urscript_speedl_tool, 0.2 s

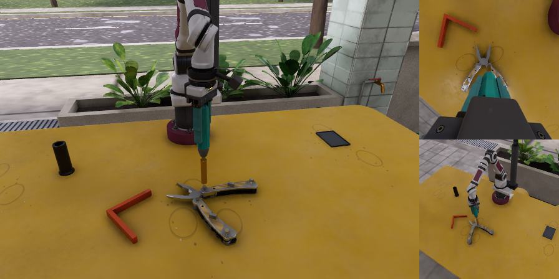R -20 349 661, -2 100 1, 48 0 88, 30. Camera 548, 0 48 88, 100 0 0

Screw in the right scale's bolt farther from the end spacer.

speedl(in_tool([-0.004, 0.003, 0.019, 0.00, 0.00, 0.00]), a=5)
rq_move(255)
